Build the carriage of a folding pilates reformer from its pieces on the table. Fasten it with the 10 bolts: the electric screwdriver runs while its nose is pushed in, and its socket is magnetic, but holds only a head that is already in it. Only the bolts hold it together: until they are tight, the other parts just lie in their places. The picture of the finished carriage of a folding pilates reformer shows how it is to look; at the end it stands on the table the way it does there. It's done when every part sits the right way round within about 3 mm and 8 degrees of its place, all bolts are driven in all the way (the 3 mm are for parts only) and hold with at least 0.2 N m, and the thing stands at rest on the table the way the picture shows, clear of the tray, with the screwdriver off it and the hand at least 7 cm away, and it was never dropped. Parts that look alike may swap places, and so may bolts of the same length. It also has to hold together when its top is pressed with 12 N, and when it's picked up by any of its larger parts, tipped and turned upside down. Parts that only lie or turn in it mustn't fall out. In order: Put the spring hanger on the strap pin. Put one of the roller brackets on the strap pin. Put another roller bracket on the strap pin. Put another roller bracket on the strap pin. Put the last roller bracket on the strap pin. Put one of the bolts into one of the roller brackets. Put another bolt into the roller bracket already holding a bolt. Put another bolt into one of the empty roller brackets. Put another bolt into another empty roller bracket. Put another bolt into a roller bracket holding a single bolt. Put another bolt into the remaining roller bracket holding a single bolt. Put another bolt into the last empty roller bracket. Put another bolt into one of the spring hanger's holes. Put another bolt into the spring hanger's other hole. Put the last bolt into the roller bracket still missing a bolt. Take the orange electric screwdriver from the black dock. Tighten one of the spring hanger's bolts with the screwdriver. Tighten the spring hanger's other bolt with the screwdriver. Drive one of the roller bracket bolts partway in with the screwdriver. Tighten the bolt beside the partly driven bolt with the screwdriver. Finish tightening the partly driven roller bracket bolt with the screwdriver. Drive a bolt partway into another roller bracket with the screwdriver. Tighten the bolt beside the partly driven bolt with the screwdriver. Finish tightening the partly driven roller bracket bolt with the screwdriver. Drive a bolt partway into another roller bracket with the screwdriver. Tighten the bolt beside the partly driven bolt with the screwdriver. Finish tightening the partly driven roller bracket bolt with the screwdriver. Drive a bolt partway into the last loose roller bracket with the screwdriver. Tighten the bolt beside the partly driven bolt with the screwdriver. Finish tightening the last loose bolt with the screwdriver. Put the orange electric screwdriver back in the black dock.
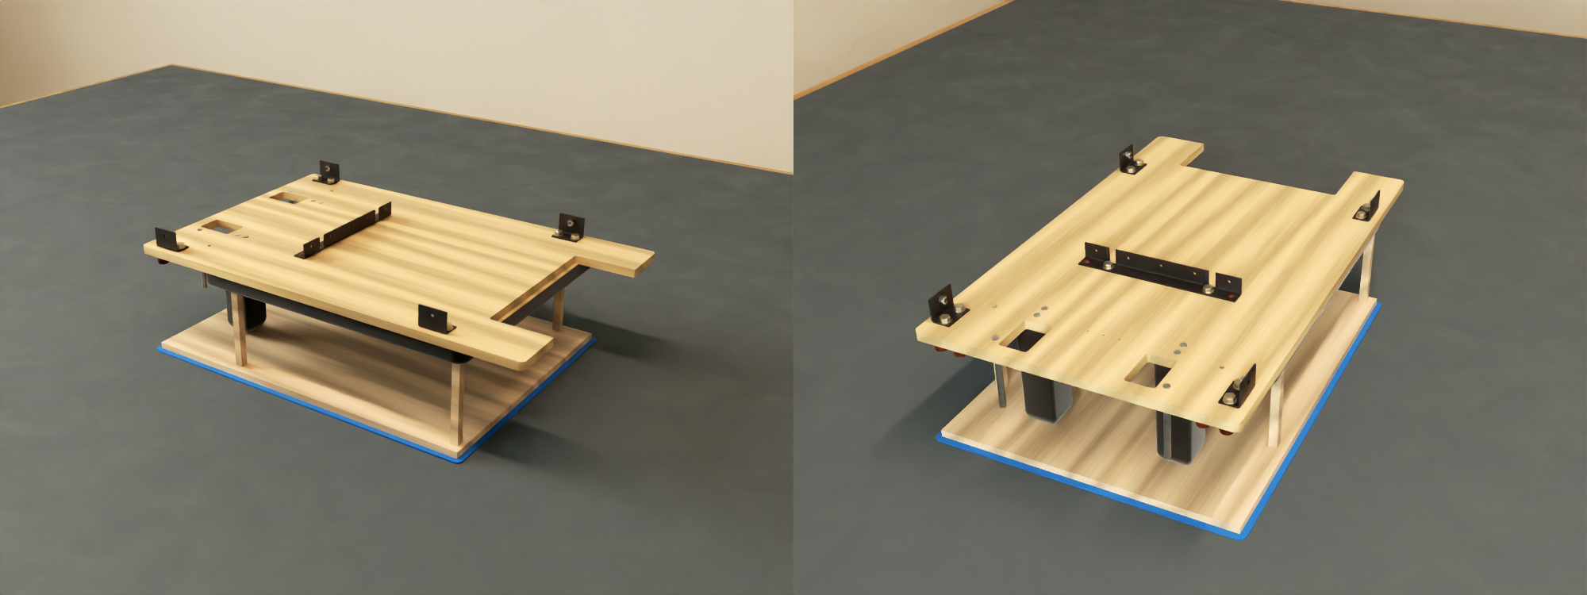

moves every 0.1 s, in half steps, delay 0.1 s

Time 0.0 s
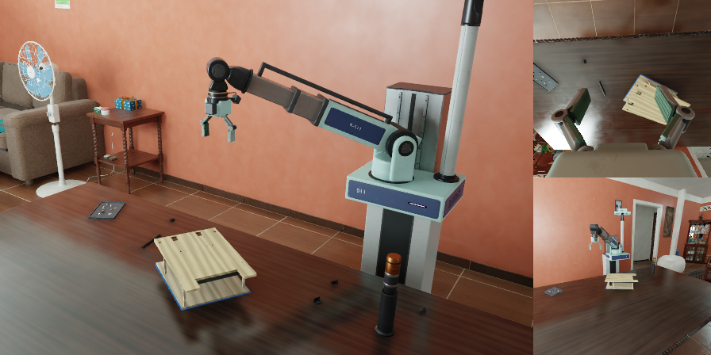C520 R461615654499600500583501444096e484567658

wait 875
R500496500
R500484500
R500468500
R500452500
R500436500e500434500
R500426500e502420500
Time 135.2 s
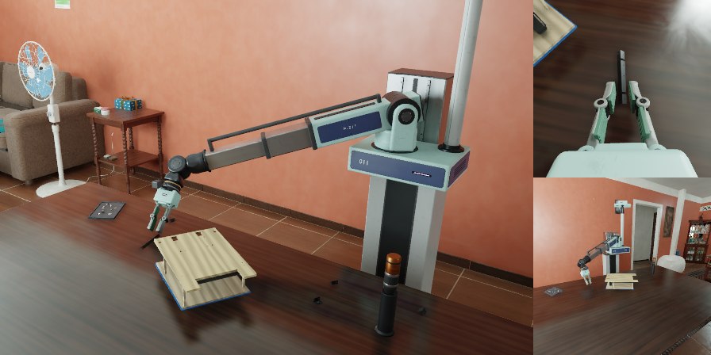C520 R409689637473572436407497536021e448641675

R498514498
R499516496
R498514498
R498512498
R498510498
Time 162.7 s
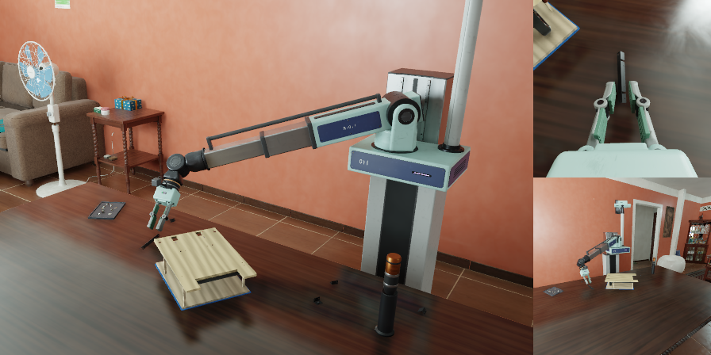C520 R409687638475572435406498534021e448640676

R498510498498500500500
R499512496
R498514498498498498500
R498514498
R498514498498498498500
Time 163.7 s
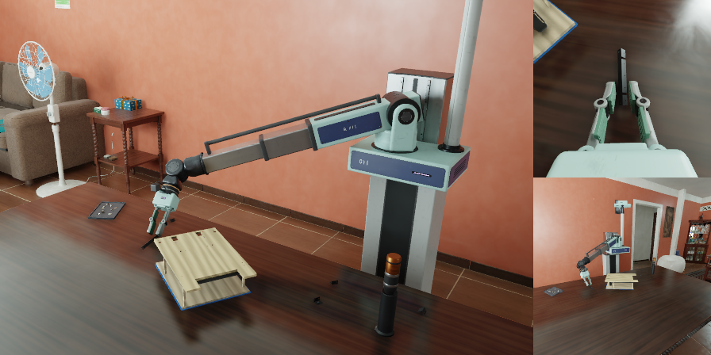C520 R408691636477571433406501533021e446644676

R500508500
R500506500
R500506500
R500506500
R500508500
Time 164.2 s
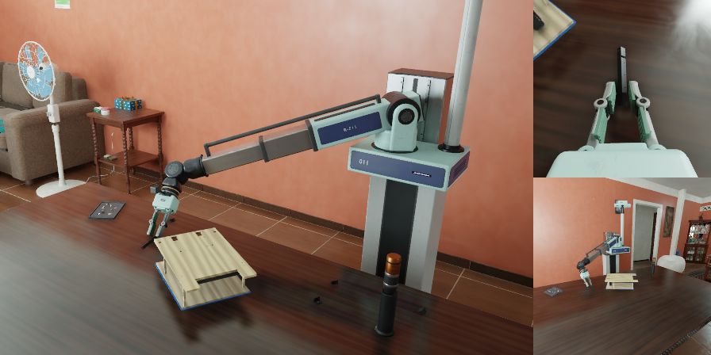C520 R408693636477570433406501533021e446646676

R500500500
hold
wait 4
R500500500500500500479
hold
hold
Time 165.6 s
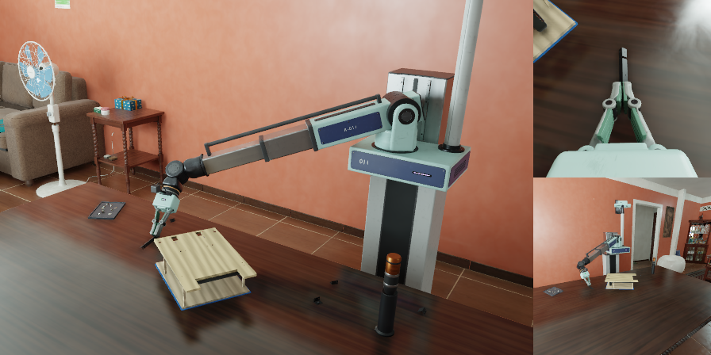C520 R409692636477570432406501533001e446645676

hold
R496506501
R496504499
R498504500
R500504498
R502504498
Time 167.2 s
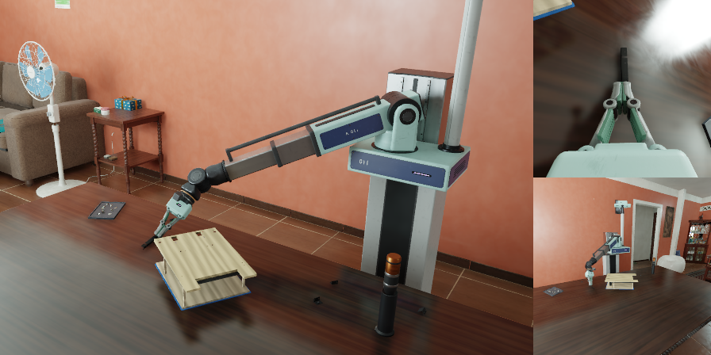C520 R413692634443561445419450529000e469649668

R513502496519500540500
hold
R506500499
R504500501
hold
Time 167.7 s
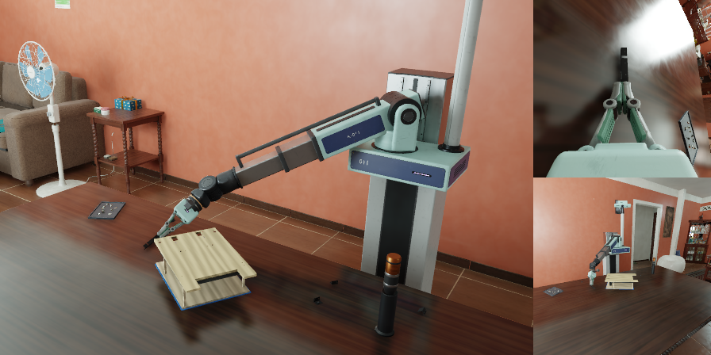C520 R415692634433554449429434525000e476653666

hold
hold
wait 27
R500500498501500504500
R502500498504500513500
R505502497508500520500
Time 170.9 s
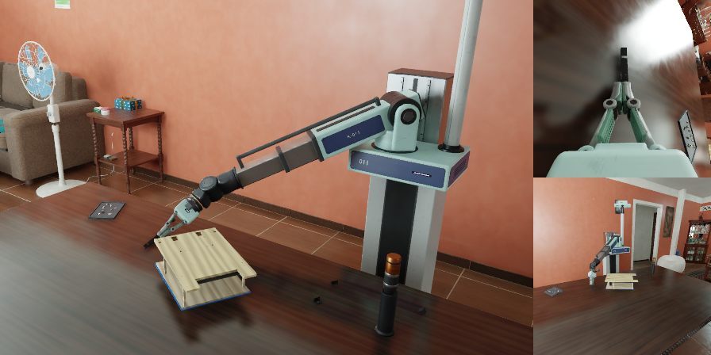C520 R415692634432553450430433525000e477653666

R506502499510500524500
R506500499508500522500
R506498499
R504498499503500507500
R502498498
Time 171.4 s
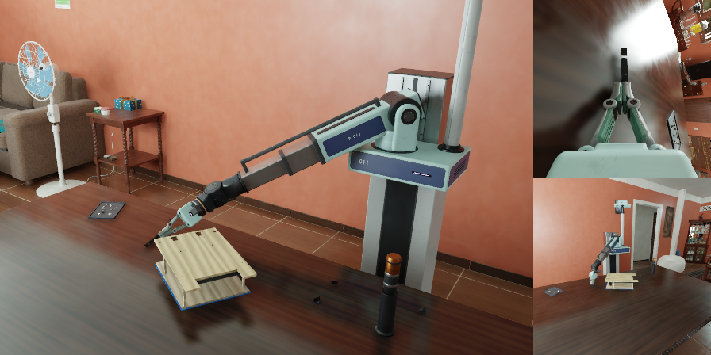C520 R416692633425546452439423521000e481656664

hold
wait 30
R500504500
R500506500
hold
R500502500500500500514
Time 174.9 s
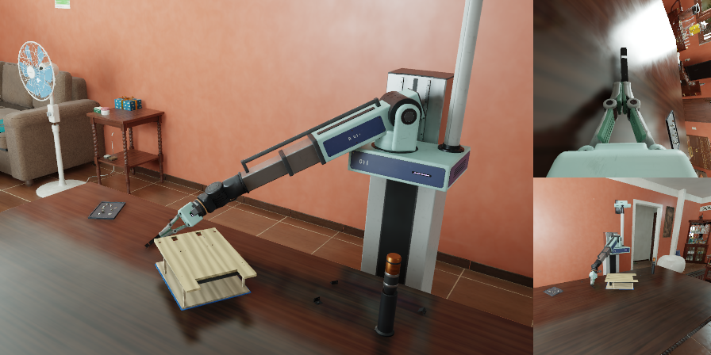C520 R416693633425546452440423521000e481657664

hold
hold
hold
R500502500500500500489
R502500502
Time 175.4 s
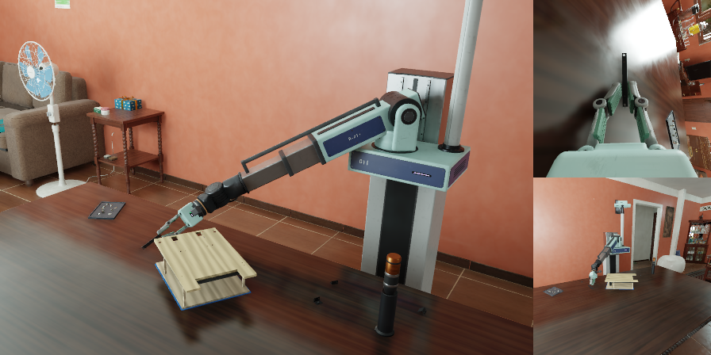C520 R416693633425546452440423521017e481657664

R506496503
R511488506
R519480510
R526474513
R528472515
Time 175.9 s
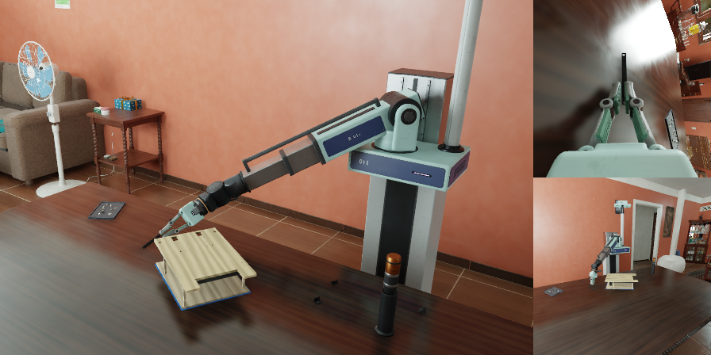C520 R418691634425546452440423521007e484655665

R524476513
R515484509
hold
hold
hold
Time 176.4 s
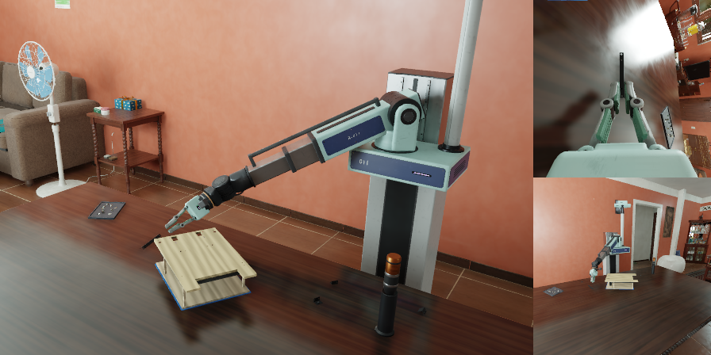C520 R422687636425546452440423521007e487652667

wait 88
R500498500500500498500
R500494500497500493500
R496488499494498489500
R492484500488498479500
R484482501483498470514
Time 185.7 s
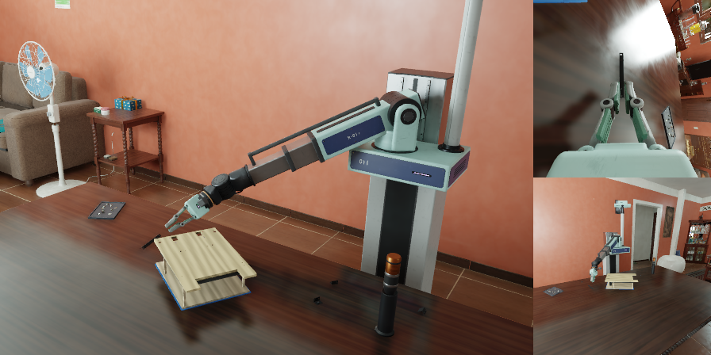C520 R421686636427548451437426522007e485649668

R477486502478498457500
R473488503475498448500
R470496507476500443500
R470500509479502441500
R470508507481502439500
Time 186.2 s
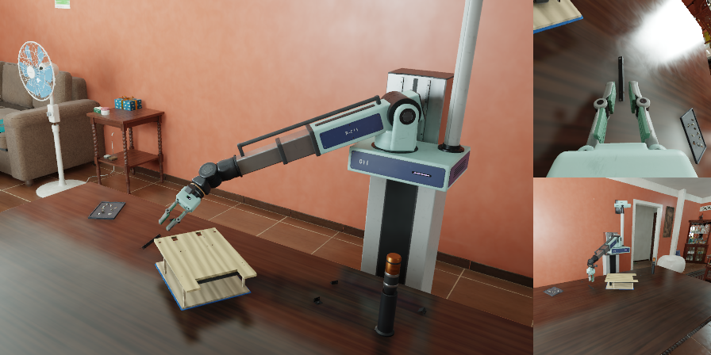C520 R417684637442558443419449530021e474643671

R469510504481502441500
R473512505484504446500
R477510504489504453500
R485508503493502464500
R490506500494502477500
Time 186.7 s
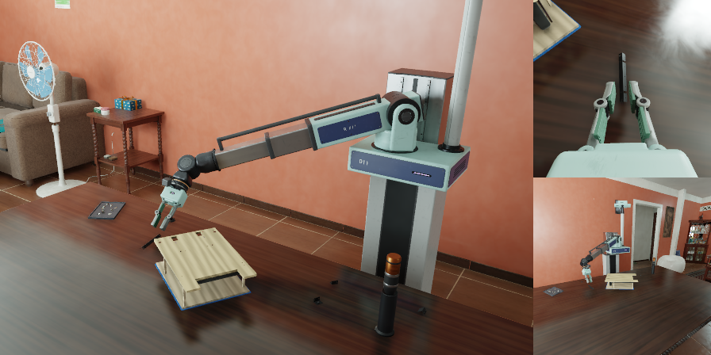C520 R411686638468570436407490536021e453639676

R496504501
R498502500499500494500
hold
hold
hold
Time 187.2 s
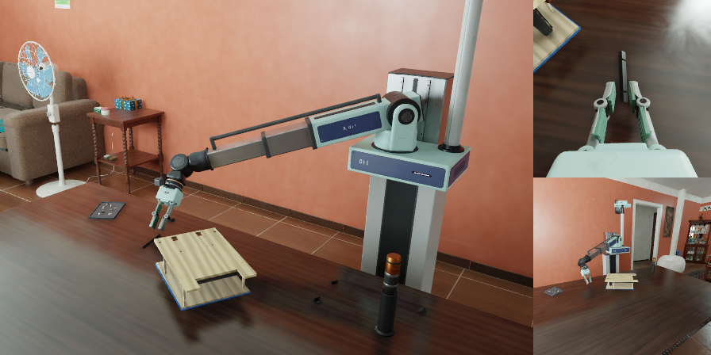C520 R410686638473571435407498536021e450639676

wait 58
R500504500
R498506498
R498510498498500500500
R496512497
R496512497498500498500
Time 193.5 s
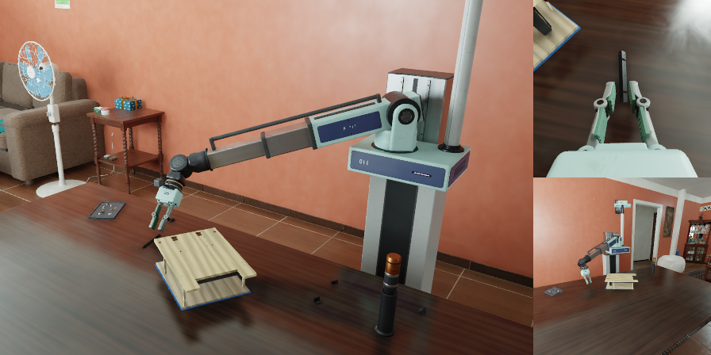C520 R410687637473571435407498536021e450640676

R496514497
R497514495498500498500
R497514495498500498500
R496514497
R496512497498500498500
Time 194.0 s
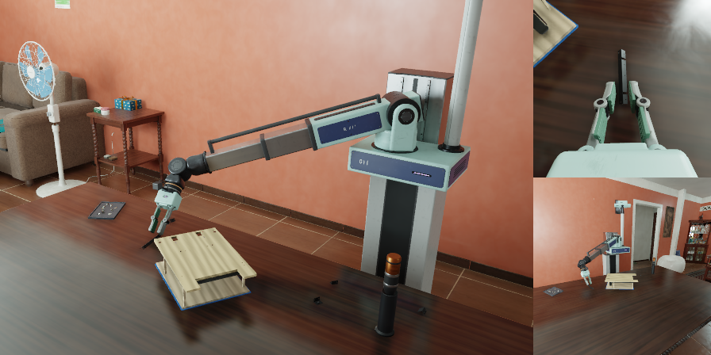C520 R409690637474571434407500536021e448643675

R498512498
R498510498
R498510498
R498508500
R500508500
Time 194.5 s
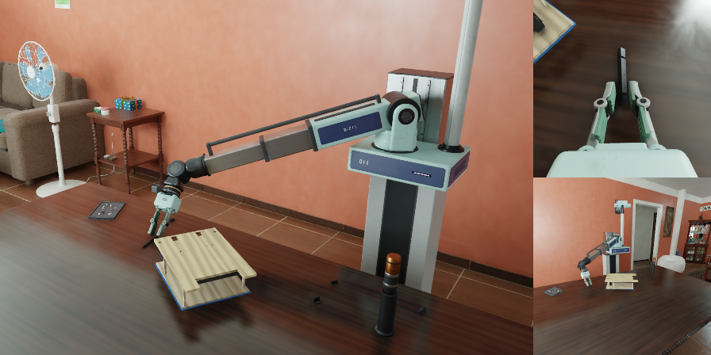C520 R409692636475571434407501536021e448645675

R500508500
R500508500
R500500500
hold
hold
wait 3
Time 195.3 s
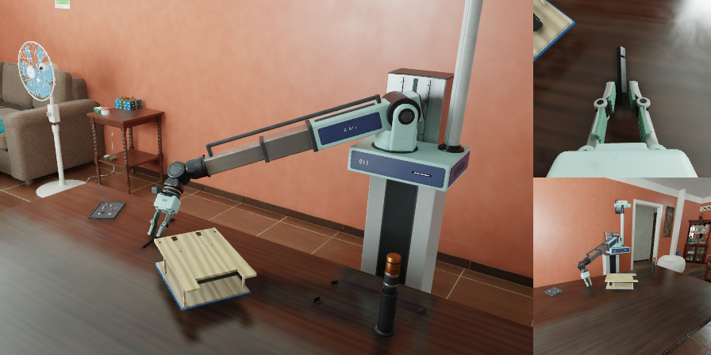C520 R409693636475571434407501536021e448646675

R500500500500500500479
hold
hold
hold
hold
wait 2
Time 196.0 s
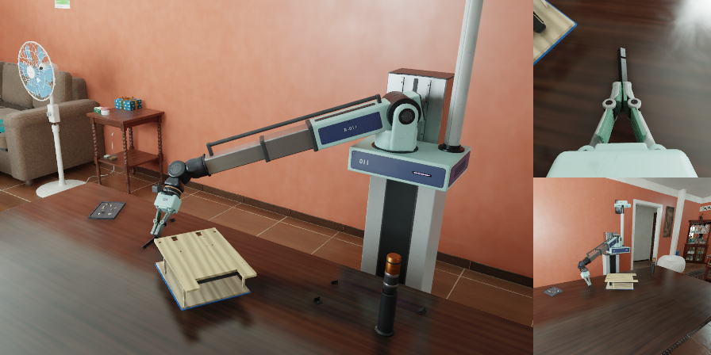C520 R409692636475570433407501536001e448645675

R496506501
R496504501
hold
R498504502
R500504500
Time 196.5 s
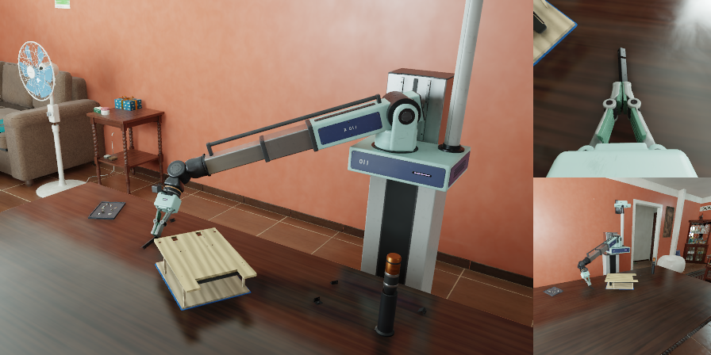C520 R409692636475570433407501536001e448645675

hold
R502504498
R504504499505500507500
R509506498510500520500
R511506496516500534500
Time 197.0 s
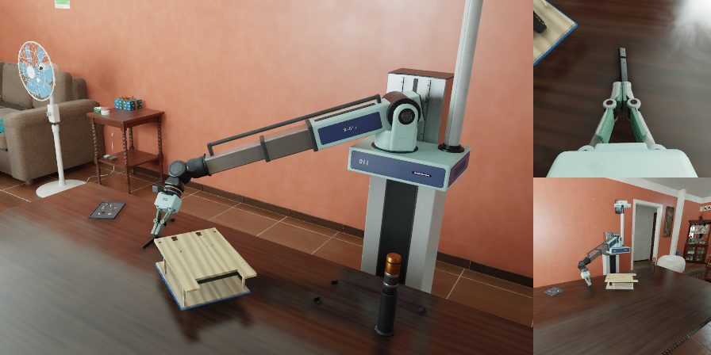C520 R410692636473570434407499536000e450645675

R513506494518500542500
R513506494520500546500
R515506495522500547500
R515506495522498547500
R516506493522498547500
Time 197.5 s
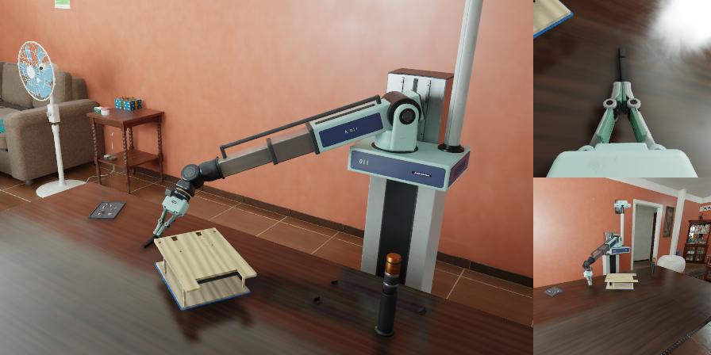C520 R412692635452566442412467535000e465647670

R513504494522500547500
R513504494522500547500
R511502496519500540500
R508500500513500527500
R506500501
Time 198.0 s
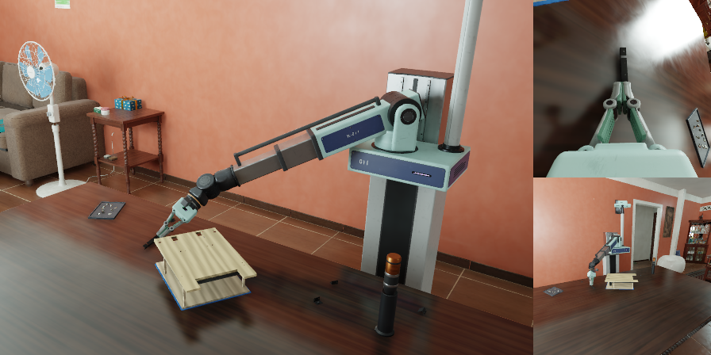C520 R415692634433555450428437528000e477652665

hold
hold
R500500500
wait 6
R500496500
R500488498
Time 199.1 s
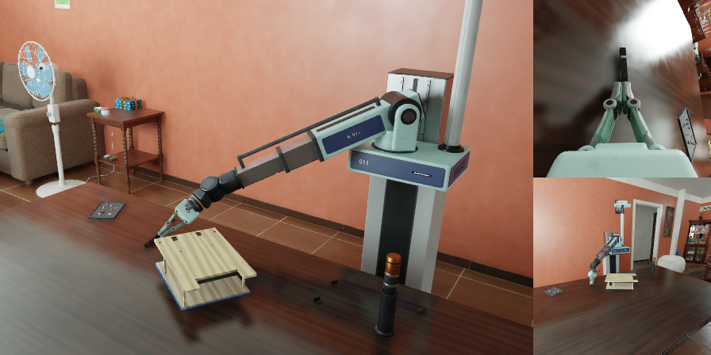C520 R415692634431553451430434527000e477653665

R502474498500498502500
R505460497500492502500
R507444495499484504500
R510432492500474508500
R515422487500462512500
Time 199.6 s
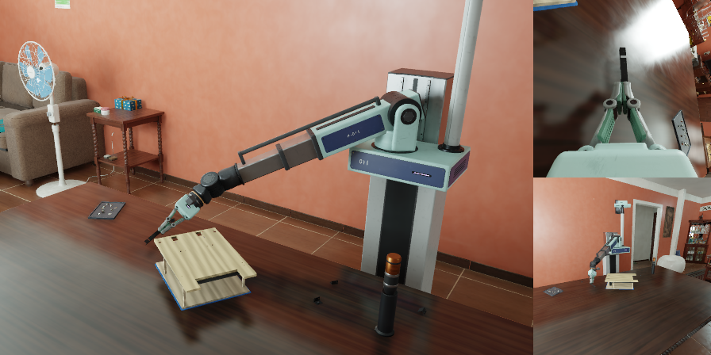C520 R416685633433553448430433523000e477646667

R520422479499450516500
R526430472496440522500
R528444469493436525500
R529458467490436529500
R529470463490434533500
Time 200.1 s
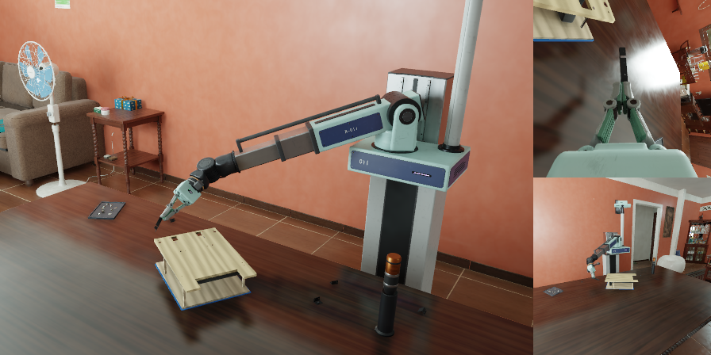C520 R420672629450544426435424499000e472640674

R530480459487434536500
R531488457482432539500
R533494455478432541500
R533500455476434542500
R533506455474438542500
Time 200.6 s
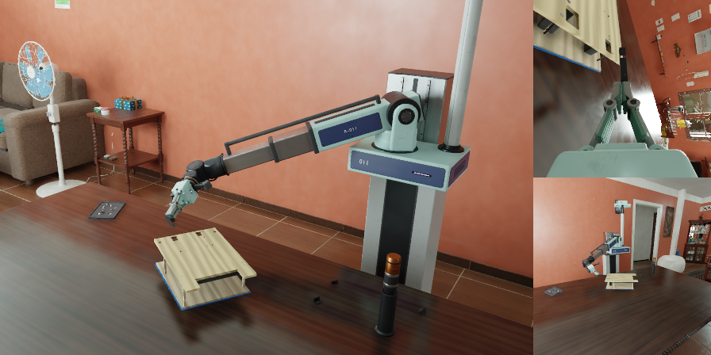C520 R426668621477528407457411484000e463645676

R533512455469442543500
R531518457468446541500
R526520462468452539500
R520522469471458533500
R515522476475466526500
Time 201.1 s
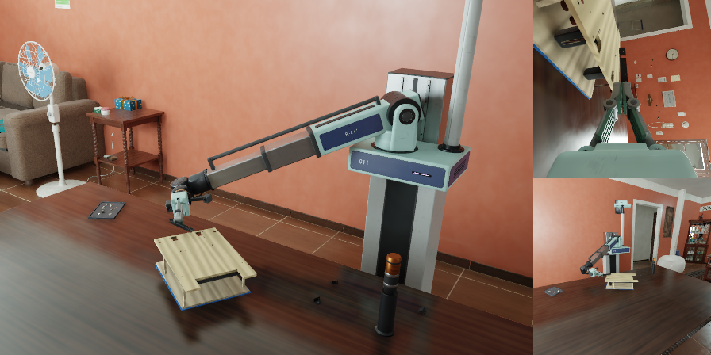C520 R433671612514504401493400495000e447661669

R509518483480476519500
R506512491488484512500
R503506496493492507500
hold
hold
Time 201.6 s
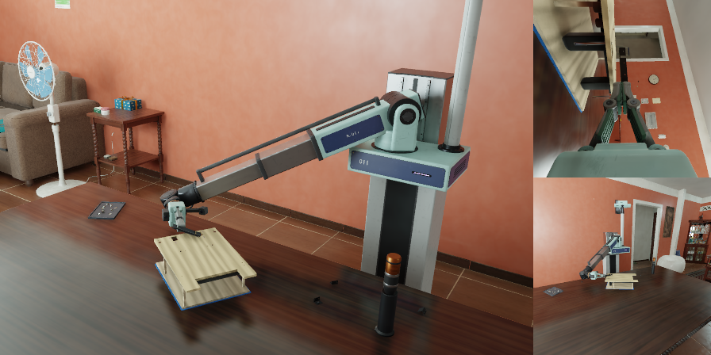C520 R435674609527496404504400506000e442667666

hold
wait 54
R500502500
R502504500
R502506500498500498500
R500510500
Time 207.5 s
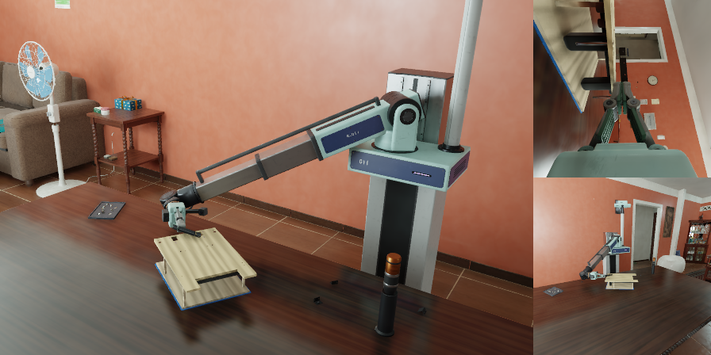C520 R435674610528495404503400506000e442668666

R500510500499500496500
R500510500
R500508500
R500506500
R500506500
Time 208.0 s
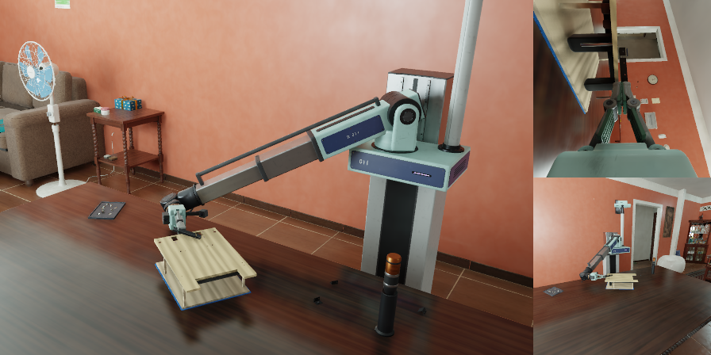C520 R435676610527494404501400507000e442670666

hold
R500504500
R500504500
hold
hold
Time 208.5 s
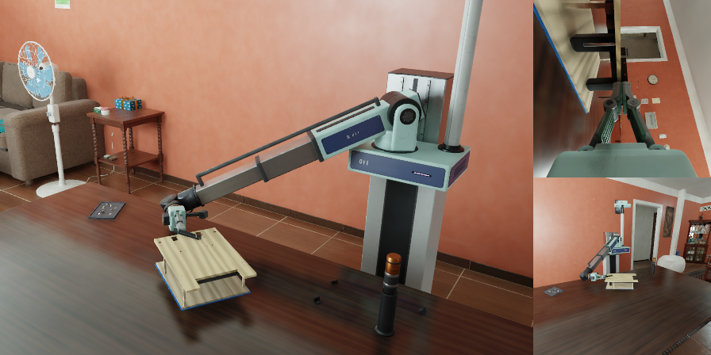C520 R435677610527494404501400507000e442671666

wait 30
R500500500500500500514
R500500500500500500504
hold
hold
hold
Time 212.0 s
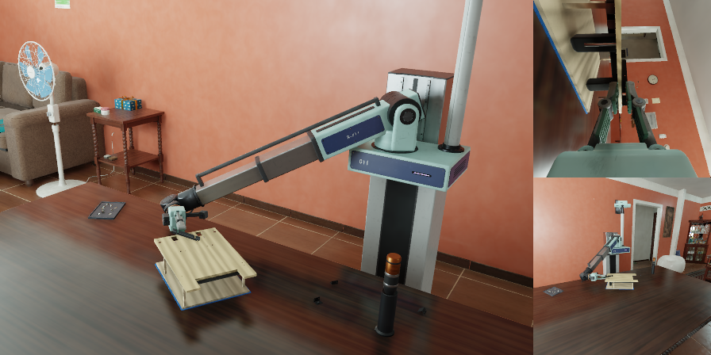C520 R435677610527494404502400507009e442671666

R500500502
R499500506
R495500513
R494500521
R490500529
R490498533
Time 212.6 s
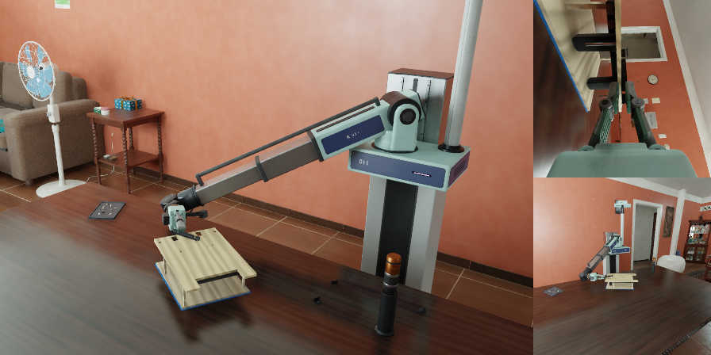C520 R435677611527494404502400507010e441671668

R490498529
R494496521
hold
hold
R500500502
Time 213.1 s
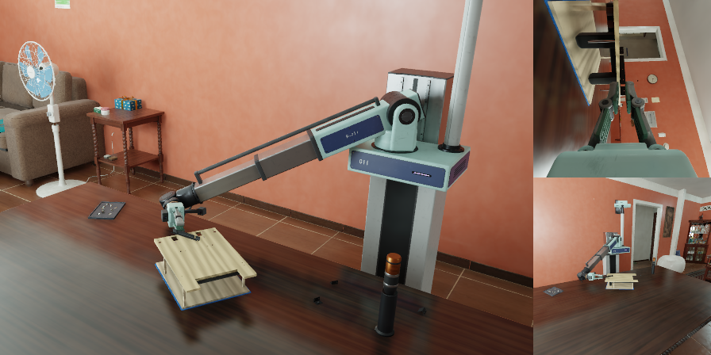C520 R433676616527494404502400507010e440670672

hold
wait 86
R502498502501500504500
R505496505504500513500
R512494512509500526500
R519490518515498541500
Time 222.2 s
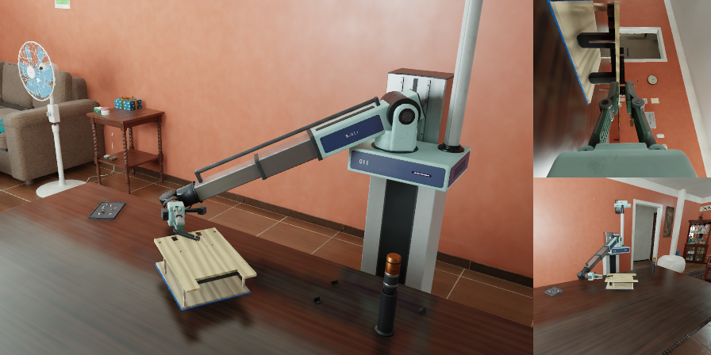C520 R434676617528496404505400506010e440670673

R526488523520496557500
R532486524524494568500
R534484525527490572500
R536484525529486575500
R532484522529482575500
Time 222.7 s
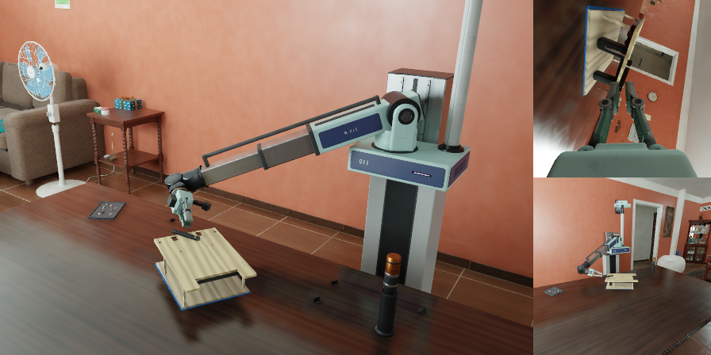C520 R439674621528521406545411494010e445656676

R529486518529478573500
R524486511531472571500
R521486506531468571500
R518484499532464569500
R515482495532460567500
